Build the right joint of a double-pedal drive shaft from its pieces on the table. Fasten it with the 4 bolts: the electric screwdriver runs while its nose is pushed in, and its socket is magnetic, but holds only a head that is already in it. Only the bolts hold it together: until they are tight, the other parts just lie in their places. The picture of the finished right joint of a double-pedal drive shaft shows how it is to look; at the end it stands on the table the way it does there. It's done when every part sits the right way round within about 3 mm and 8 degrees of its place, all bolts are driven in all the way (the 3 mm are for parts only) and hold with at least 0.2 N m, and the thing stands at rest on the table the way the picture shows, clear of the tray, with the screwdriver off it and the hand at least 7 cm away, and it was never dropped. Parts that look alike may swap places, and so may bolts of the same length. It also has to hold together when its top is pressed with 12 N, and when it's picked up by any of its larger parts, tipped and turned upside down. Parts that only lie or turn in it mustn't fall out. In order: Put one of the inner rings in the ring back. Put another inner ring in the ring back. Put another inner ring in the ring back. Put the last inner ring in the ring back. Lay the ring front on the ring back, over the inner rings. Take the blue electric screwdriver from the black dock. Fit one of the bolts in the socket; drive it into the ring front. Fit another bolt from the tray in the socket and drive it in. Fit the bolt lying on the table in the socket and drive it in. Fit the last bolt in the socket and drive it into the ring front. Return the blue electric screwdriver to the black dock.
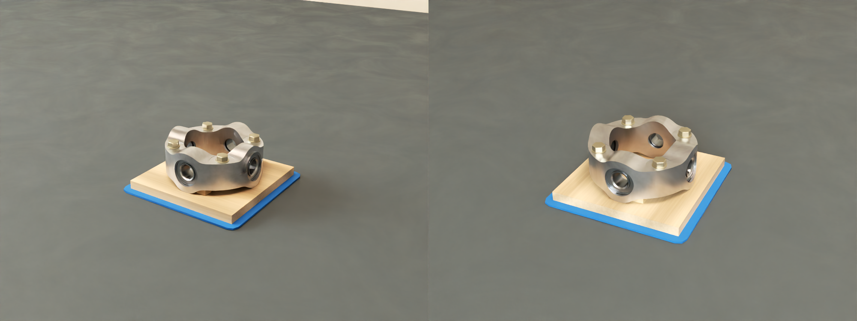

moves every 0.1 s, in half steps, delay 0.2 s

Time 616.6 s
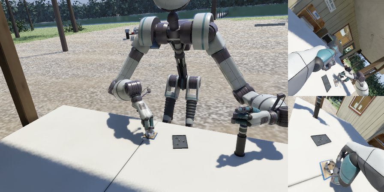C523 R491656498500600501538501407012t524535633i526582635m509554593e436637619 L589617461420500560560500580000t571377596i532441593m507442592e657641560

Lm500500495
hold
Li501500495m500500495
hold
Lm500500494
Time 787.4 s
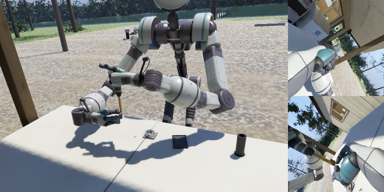C523 R459623489595497531531504405000t524543634i527573636m509554593e428627607 L450570507453499588588493547000t584382598i532456579m506456575e596625504

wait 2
L500492500
L500474502
L513468506
L541490514
R496502501500502502500 L567522518
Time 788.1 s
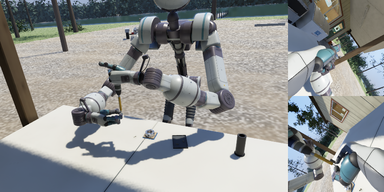C523 R459623489595497531531503405000t524543634i527574636m509555593e428627607 L451566508453499588588493547000t584382598i532456579m506456575e596623503

R481504497497504509500 L582544518
R463500497494508515500 L584554518
R447490508493512521500 L578562519
R441482523492516527500 L572566520
R441472535491520536500 L570570522
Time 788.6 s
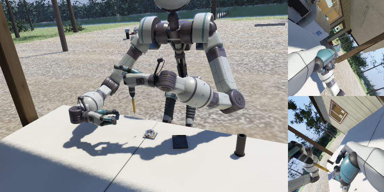C523 R454624489596505526526503404000t524543634i527574636m509555593e426626608 L469576512452499588588493548000t584382598i532456579m506456575e612629509

R448468542492522540500 L568572522
R454468541492524542500 L564572521
R456476541494524543500e450448595 L555570514
R456482541496524543500 L542564508
R459488536498522539500 L527556504
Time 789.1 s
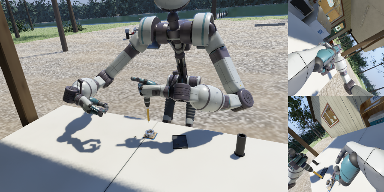C523 R438618498590544504503502400000t524543634i527574636m509555593e410614632 L488597518452499588588493548000t584382598i532456578m506456575e636636527

R470496529500518528500 L511546504
R481498519501512520500 L500532502
R489502508 L498516500
L498504500498500498500
hold
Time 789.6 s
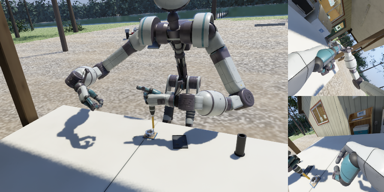C523 R430617505576564492489501401000t524543634i527574636m509555593e404604647 L492607519453499588588493547000t584382598i532456578m506456575e639638534

hold
L500498500
hold
hold
hold
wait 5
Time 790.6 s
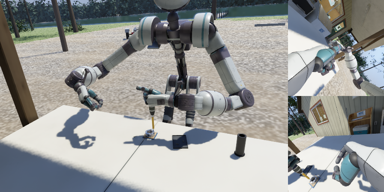C523 R430617504576564492489501401000t524543634i527574636m509555593e404604646 L491607519453499588588492547000t584382598i532456578m506456575e639638533

hold
hold
hold
hold
hold
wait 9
